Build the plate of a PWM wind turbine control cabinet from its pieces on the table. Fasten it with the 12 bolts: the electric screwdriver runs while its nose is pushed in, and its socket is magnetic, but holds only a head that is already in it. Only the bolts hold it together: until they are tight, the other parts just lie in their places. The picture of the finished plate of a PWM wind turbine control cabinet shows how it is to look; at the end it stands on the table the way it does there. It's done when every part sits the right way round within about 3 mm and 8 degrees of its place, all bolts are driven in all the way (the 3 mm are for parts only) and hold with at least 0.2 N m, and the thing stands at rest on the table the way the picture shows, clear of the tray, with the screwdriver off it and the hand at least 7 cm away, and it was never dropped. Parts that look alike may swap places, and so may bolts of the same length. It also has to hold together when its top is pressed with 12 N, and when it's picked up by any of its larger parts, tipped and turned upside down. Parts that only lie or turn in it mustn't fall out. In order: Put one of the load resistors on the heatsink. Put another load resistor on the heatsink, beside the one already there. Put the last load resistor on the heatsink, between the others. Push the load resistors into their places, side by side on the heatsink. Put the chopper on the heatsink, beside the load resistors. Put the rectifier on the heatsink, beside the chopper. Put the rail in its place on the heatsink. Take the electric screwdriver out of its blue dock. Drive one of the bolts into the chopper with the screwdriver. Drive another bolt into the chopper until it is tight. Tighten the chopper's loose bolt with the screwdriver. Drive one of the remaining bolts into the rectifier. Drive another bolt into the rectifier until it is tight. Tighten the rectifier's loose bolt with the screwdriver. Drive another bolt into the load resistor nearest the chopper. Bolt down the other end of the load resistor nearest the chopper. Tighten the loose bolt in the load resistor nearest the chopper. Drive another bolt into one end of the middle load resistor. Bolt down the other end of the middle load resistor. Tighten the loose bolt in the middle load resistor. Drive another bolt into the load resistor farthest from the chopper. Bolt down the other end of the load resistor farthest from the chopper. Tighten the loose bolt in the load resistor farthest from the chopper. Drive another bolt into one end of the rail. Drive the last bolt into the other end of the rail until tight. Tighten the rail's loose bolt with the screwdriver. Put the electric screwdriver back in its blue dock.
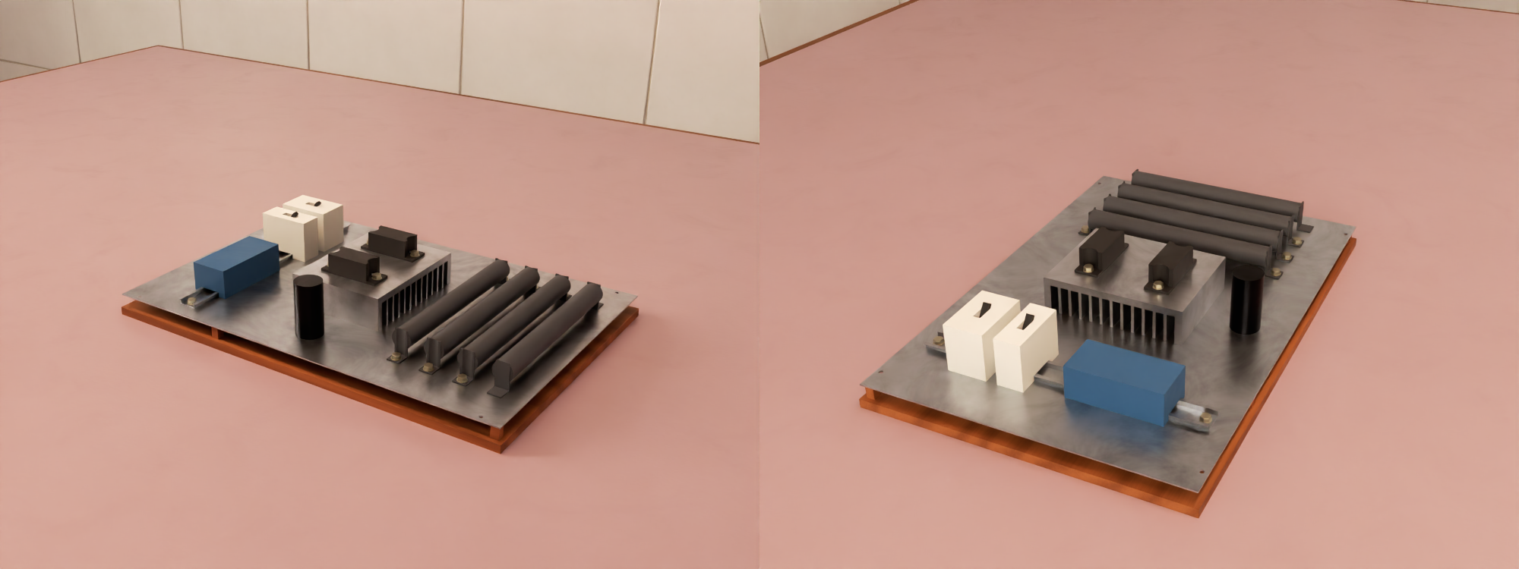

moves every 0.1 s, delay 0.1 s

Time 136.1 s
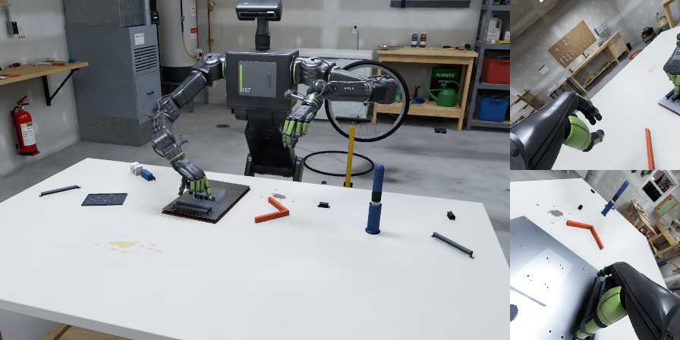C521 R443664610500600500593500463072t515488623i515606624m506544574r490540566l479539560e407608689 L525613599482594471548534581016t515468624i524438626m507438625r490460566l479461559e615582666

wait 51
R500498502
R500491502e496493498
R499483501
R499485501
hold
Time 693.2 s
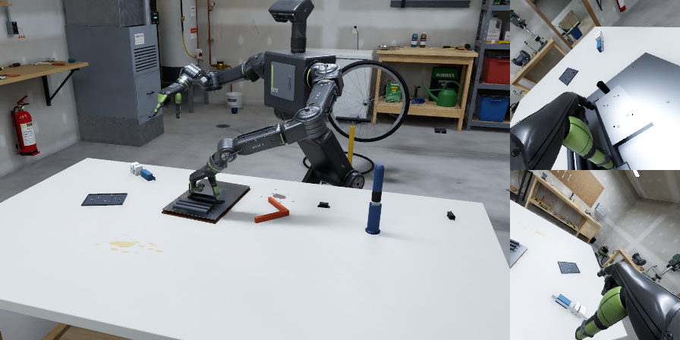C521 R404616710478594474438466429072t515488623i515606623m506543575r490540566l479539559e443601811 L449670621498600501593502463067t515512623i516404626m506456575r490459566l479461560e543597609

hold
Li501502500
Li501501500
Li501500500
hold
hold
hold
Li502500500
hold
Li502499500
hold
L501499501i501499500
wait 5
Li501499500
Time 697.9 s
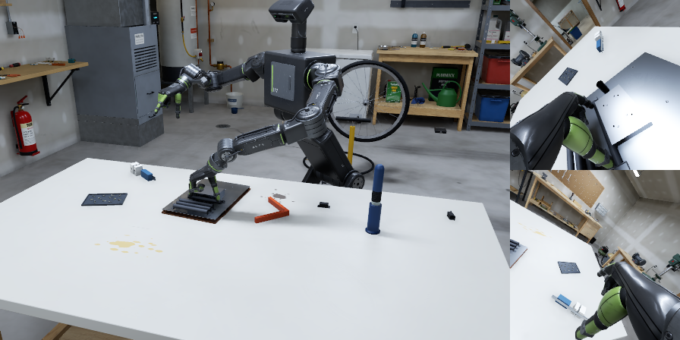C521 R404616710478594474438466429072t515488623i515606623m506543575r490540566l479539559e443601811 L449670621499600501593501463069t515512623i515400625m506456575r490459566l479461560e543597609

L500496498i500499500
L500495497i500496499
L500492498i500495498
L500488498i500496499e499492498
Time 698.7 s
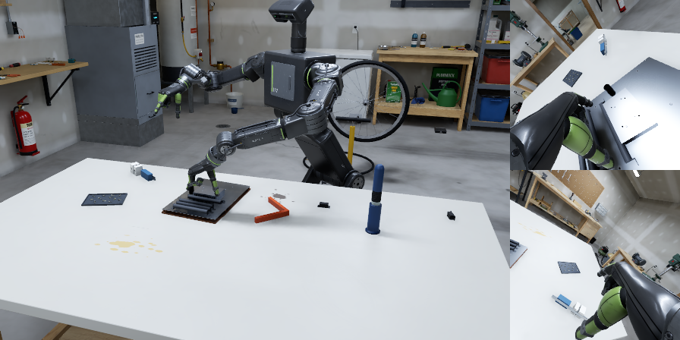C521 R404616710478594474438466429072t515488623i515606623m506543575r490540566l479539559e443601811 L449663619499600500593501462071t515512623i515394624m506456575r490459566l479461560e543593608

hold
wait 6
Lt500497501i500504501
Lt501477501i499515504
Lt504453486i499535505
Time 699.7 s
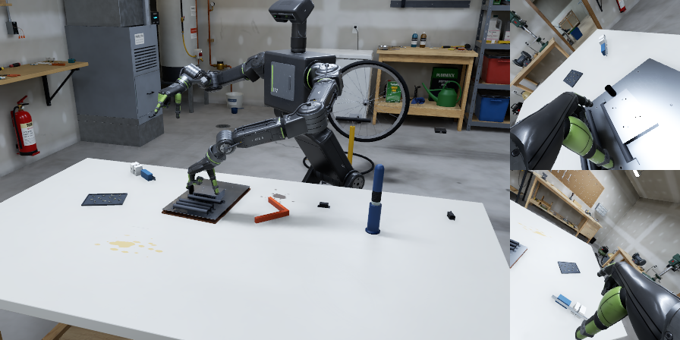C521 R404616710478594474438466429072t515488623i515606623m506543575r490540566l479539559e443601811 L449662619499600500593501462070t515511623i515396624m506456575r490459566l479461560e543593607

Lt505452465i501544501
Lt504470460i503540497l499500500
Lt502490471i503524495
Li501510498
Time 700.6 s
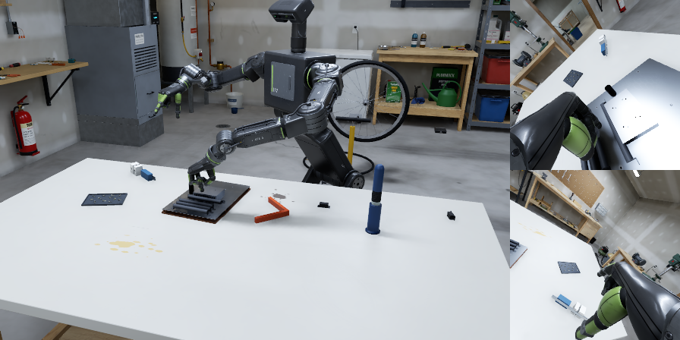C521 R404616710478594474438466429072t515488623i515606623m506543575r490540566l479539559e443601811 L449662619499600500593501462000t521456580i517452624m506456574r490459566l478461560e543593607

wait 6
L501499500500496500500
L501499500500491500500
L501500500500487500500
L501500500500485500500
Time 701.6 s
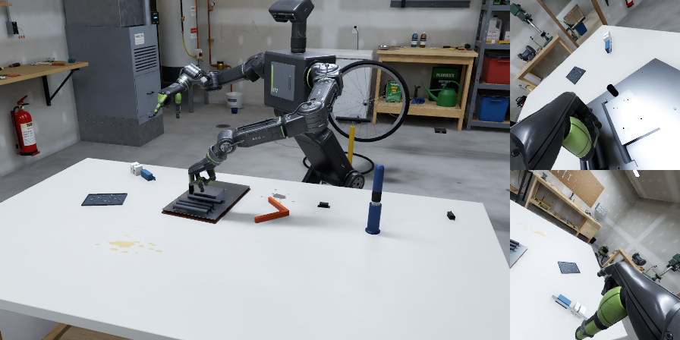C521 R404616710478594474438466429072t515488623i515606623m506543575r490540566l479539559e443601811 L449662619499600501596501471000t521456580i517452624m506456574r490459566l478461560e544592607

L501501501500484500500
L501500501500483500500e499492499
L501500501500482500500
L501500501500482500500
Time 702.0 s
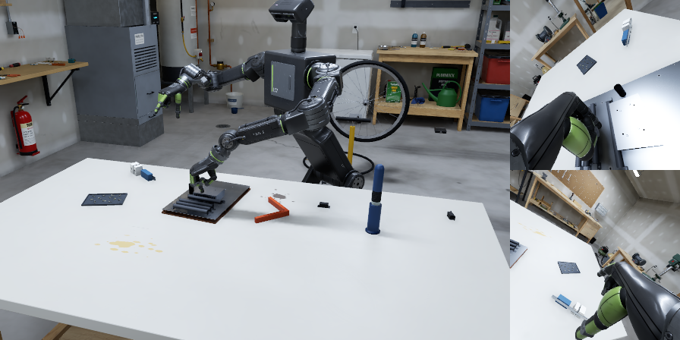C521 R404616710478594474438466429072t515488623i515606623m506543575r490540566l479539559e443600811 L449663619499600500600501495000t521456580i517452624m506456574r490459566l478461560e544589606

L501501501500482500500
L501500500500482500500
L501501500500482500500
L500501500500482500500
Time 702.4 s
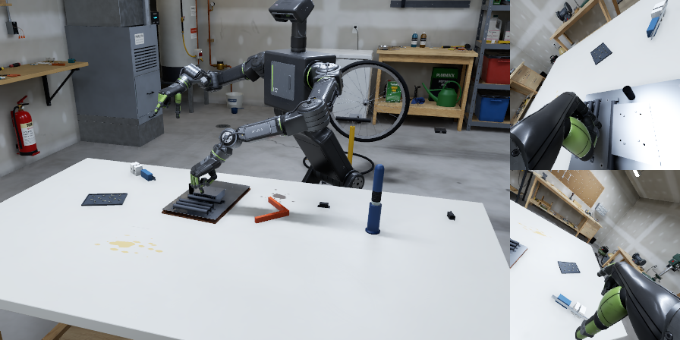C521 R404616710478594474438466429072t515488623i515606623m506543575r490540566l479539559e443600811 L449664619500600500598500522000t521456580i517452624m506456574r490459566l478461560e544591607

L501501500500482500500e493505503
L501500499500482500500
L501499500500482500500
L501500501500482500500
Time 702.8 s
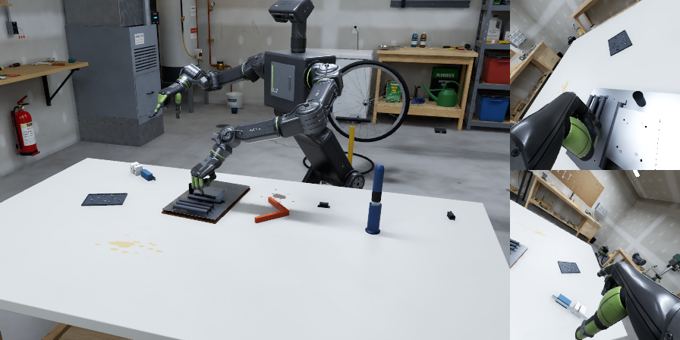C521 R404616710478594474438466429072t515488623i515606623m506543575r490540566l479539559e443601811 L449664618500600500588500547000t521456580i517452624m506456574r490459566l478461560e542593608

L501501500500483500500
L501501500500483500500
L501501500500482500500
L501501500500482499500
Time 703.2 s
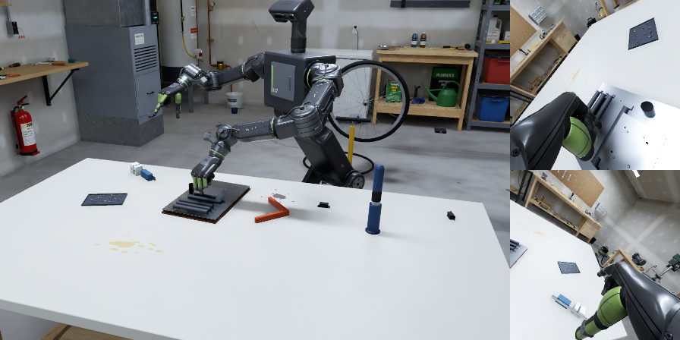C521 R404616710478594474438466429072t515488623i515606623m506543575r490540566l479539559e443601811 L449665618500600501572500569000t521456580i517452624m506456574r490459566l478461560e539596610

L501501500500483499500e486502507
L501501500499483500500
L501501500499484500500
L501501500500485500500
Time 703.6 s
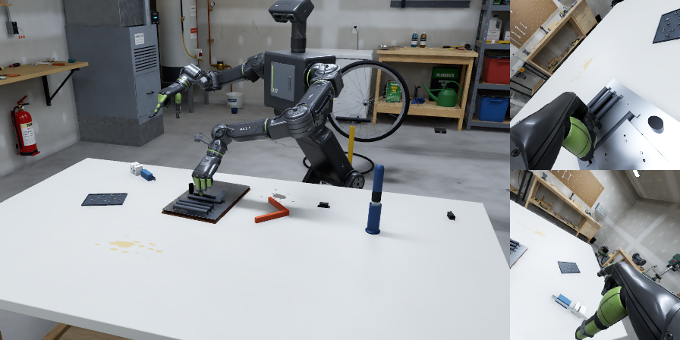C521 R404616710478594474438466429072t515488623i515606623m506543575r490540566l479539559e443601811 L449666618500600500552500585000t521456580i517452624m506456574r490459566l478461560e534598613

L501500499500488500500
L502499500500491500500
L502499500500495500500
L501499500500498500500
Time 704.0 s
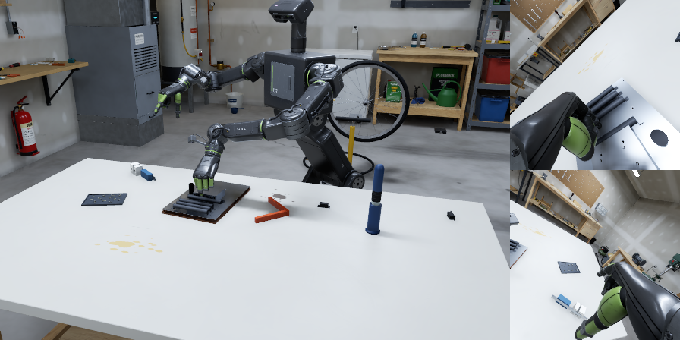C521 R404616710478594474438466429072t515488623i515606623m506543575r490540566l479539559e443601811 L449666618500600500537500593000t521456580i517452624m506456574r490459566l478461560e530600615

L501499500
hold
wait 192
L501501500
L501505501
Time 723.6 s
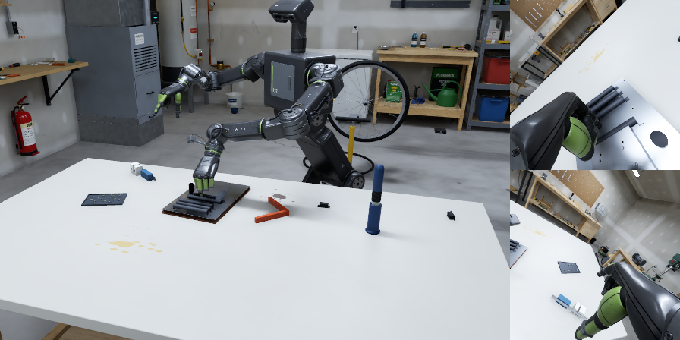C521 R404616710478594474438466429072t515488623i515606623m506543575r490540566l479539559e443601811 L449666618500600500536500593000t521456580i517452624m506456574r490459566l478461560e530600616

L502508501
L501508500
L501507500
L501506501
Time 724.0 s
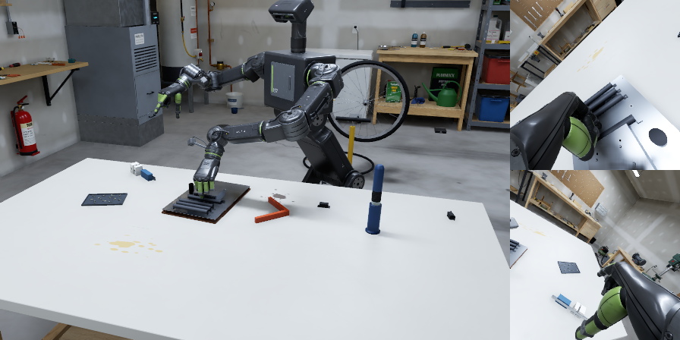C521 R404616710478594474438466429072t515488623i515606623m506543575r490540566l479539559e443601811 L449669618500600500536500593000t521456580i517452624m506456574r490459566l478461560e529602617

L502505501
L502503500
L502502501
L502501502
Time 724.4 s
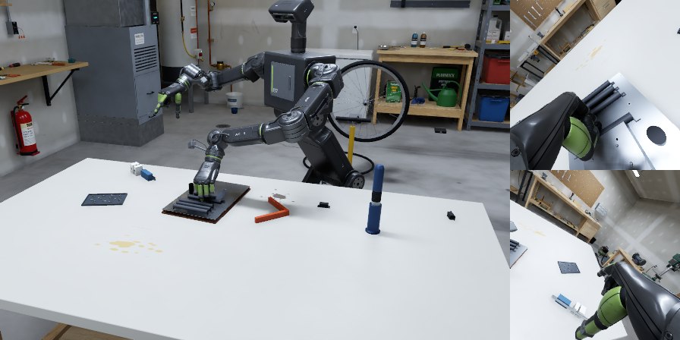C521 R404616710478594474438466429072t515488623i515606623m506543575r490540566l479539559e443601811 L449672619500600500536500593000t521456580i517452624m506456574r490459566l478461560e529603617

L502500503
L501499504
L501499503
hold
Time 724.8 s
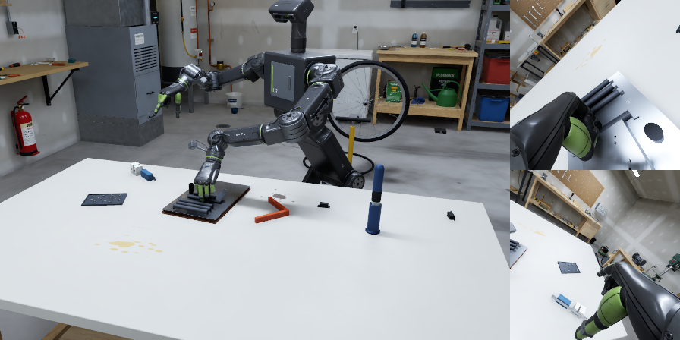C521 R404616710478594474438466429072t515488623i515606623m506543575r490540566l479539559e443601811 L449672620500600500536500593000t521456580i517452625m506456574r490459566l478461560e529604617

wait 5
Li500502499
hold
Li501503499
Li500502499
hold
Li500503499
L502499501
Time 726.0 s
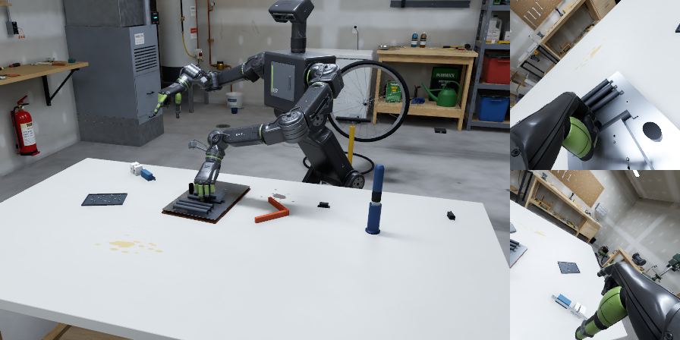C521 R404616710478594474438466429072t515488623i515606623m506543575r490540566l479539559e443601811 L449672620500600500536500593000t521456580i517452624m506456574r490459566l478461560e529604617

hold
L501500501
hold
Li501504499
hold
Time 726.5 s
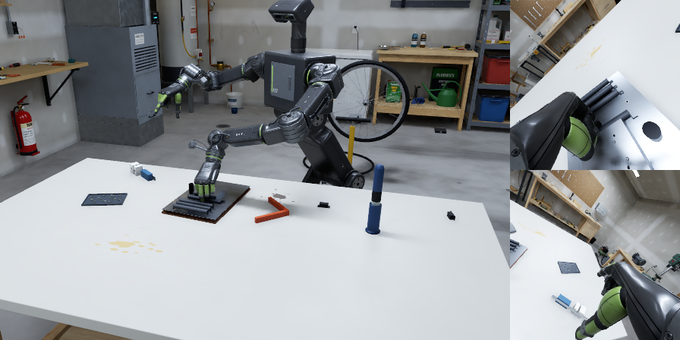C521 R404616710478594474438466429072t515488623i515606623m506543575r490540566l479539559e443601811 L449672620500600500536500593000t521456580i517452625m506456574r490459566l478461560e529604617

Li501503499
hold
hold
hold
Li500502499
hold
hold
Li500502499
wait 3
L502499502
L502498502e498496499
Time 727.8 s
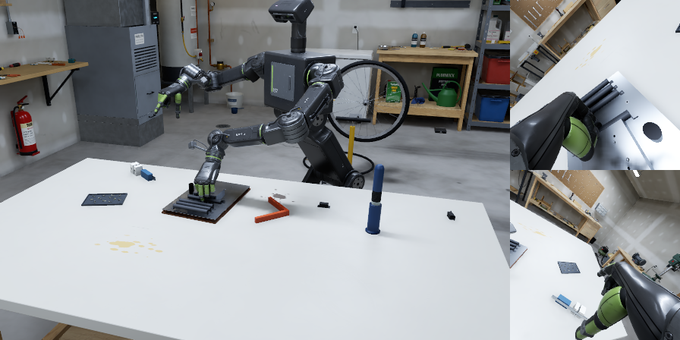C521 R404616710478594474438466429072t515488623i515606623m506543575r490540566l479539559e443601811 L449672620500600500536500593000t521456580i517453624m506456574r490459566l478461560e529604617

L502497501
L502497501i500501500
L502496501
L501496501i499500500
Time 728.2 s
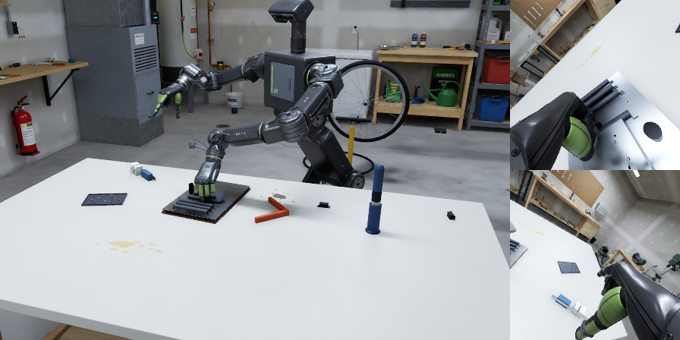C521 R404616710478594474438466429072t515488623i515606623m506543575r490540566l479539559e443601811 L450672620500600500536500593000t521456580i517452624m506456574r490459566l478461560e529602617

L501496501i500502499
L501496500
L501497500i500503499
L500497500i499501500
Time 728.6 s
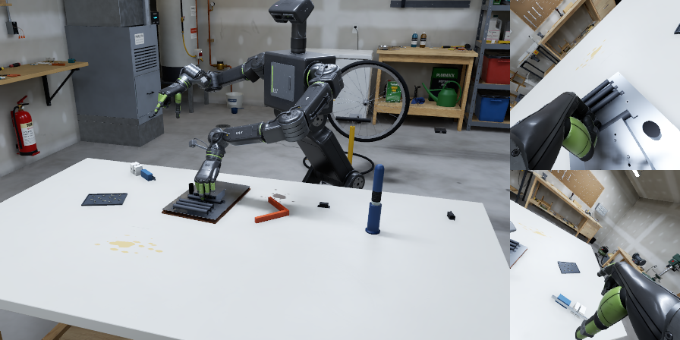C521 R404616710478594474438466429072t515488623i515606623m506543575r490540566l479539559e443601811 L450671620500600500536500593000t521456580i517451625m506456574r490459566l478461560e529602617

Li500501500
Li500503499
Li500501500
hold
Li500499500
hold
Li500498501
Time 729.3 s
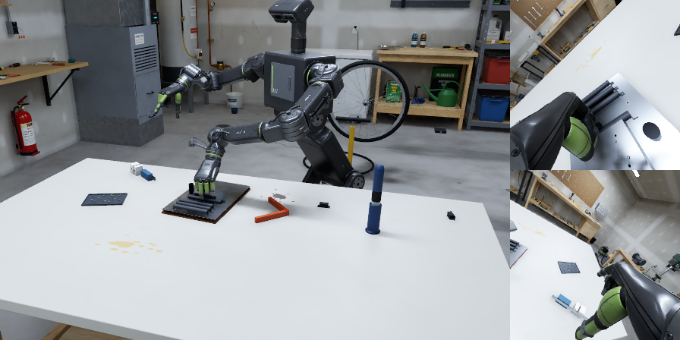C521 R404616710478594474438466429072t515488623i515606623m506543575r490540566l479539559e442601811 L449670620500600500536500593000t521456580i517454624m506456574r490459566l478461560e529602617

hold
hold
Li499498501
Li499499500
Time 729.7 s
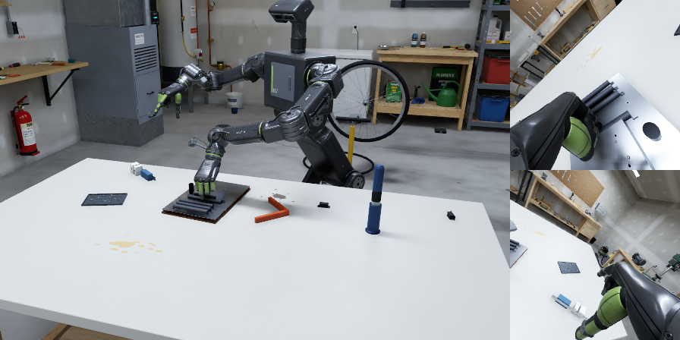C521 R404616710478594474438466429072t515488623i515606623m506543575r490540566l479539559e442601811 L449670620500600500536500593000t521456580i518452625m506456574r490459566l478461560e529602617

hold
hold
Li500501500
hold
Li500501500
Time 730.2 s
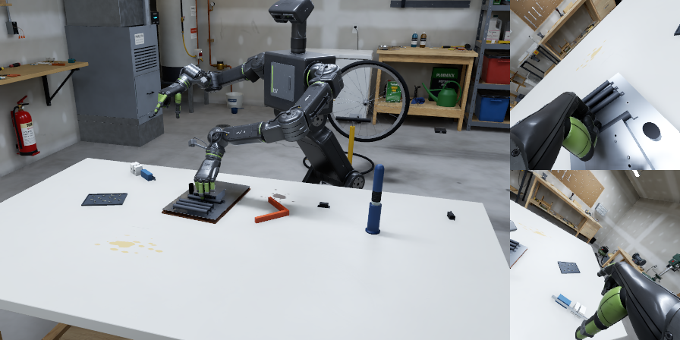C521 R404616710478594474438466429072t515488623i515606623m506543575r490540566l479539559e442601811 L449670620500600500536500593000t521456580i517451625m506456574r490459566l478461560e529602617

hold
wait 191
L502498500501500502500
L502496499502500505500
L503494498503500507500
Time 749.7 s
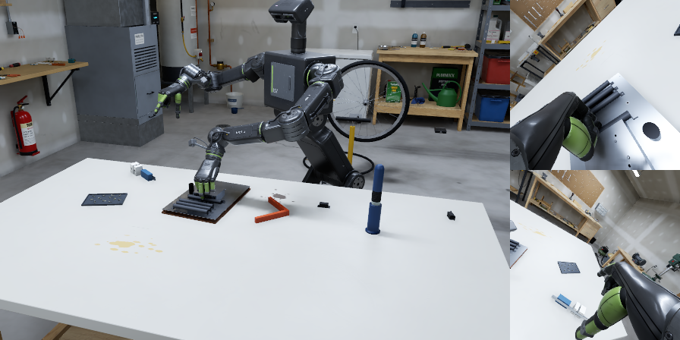C521 R404616710478594474438466429072t515488623i515606623m506543575r490540566l479539559e442601811 L450670620499600501536500593000t521456580i517452625m506456574r490459566l478461560e529602616

L505492497504500509500
L507490498503500507500
L511487499501500504500
L516487501
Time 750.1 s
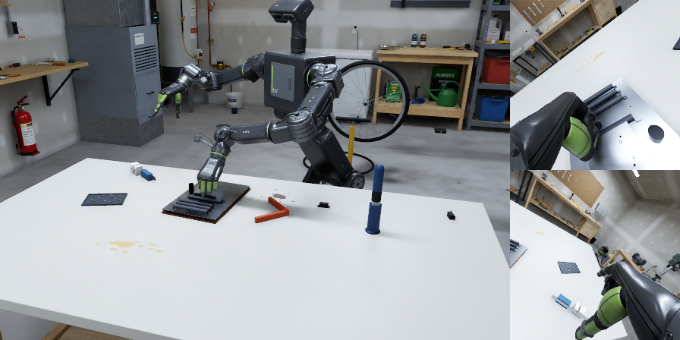C521 R404616710478594474438466429072t515488623i515606623m506543575r490540566l479539559e442601811 L451667620488599505536499593000t521456580i517452625m506456574r490459566l478461560e536602613

L521493501
L524498502
L524500503
L521503503e513498495
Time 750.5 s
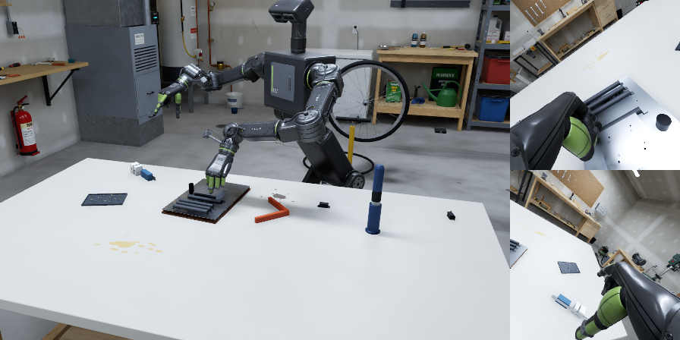C521 R404616710478594474438466429072t515488623i515606623m506543575r490540566l479539559e442601811 L459664620487599505536500593000t521456580i517452625m506456574r490459566l478461560e543601610

L517510504
L511513503
L505512503
L501509501
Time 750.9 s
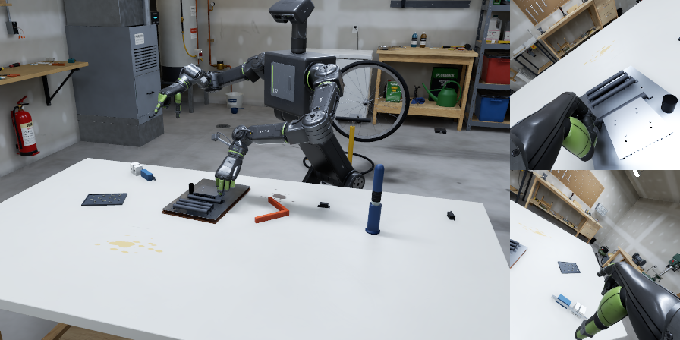C521 R404616710478594474438466429072t515488623i515606623m506543575r490540566l479539559e442601811 L466668622487599505536500593000t521456580i517452625m506456574r490459566l478461560e548601608

L500507501
L501505500
L502504500
L501503499
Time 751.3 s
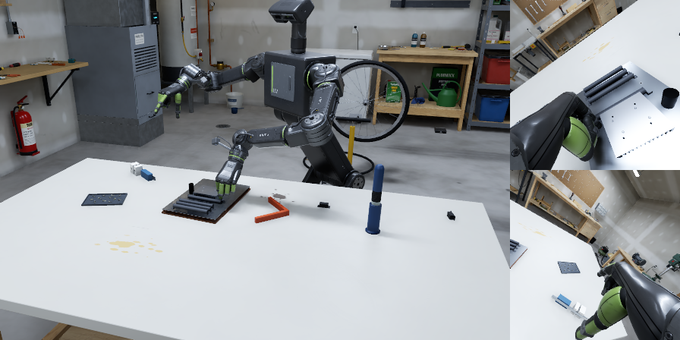C521 R404616710478594474438466429072t515488623i515606623m506543575r490540566l479539559e442601811 L466671622487599505536500593000t521456580i517452625m506456574r490459566l478461560e548603609

L500501498
L499499497
L499498496
L500498496
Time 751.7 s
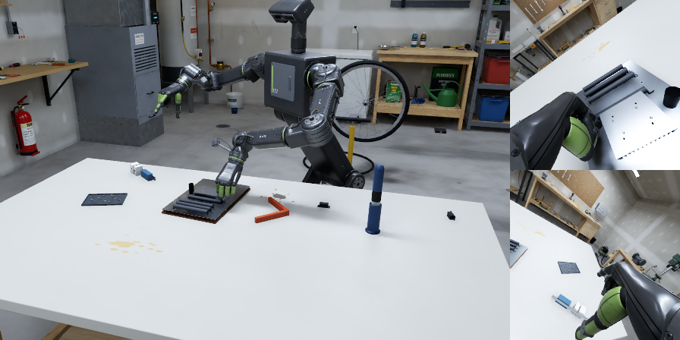C521 R404616710478594474438466429072t515488623i515606623m506543575r490540566l479539559e442601811 L466673621487599505536500593000t521456580i517452625m506456574r490459566l478461560e548604609

L500498495
L500499495
L499499495
L499499495
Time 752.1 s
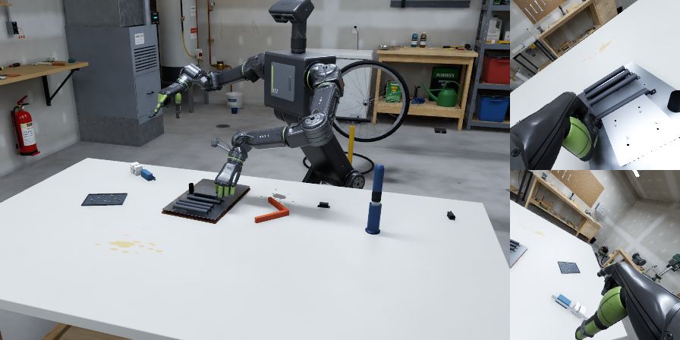C521 R404616710478594474438466429072t515488623i515606623m506543575r490540566l479539559e442601811 L465672619487599505536500593000t521456580i517453624m506456574r490459566l478461560e548603609

L499499496
L499499496
L499499497i500499500
L500499498
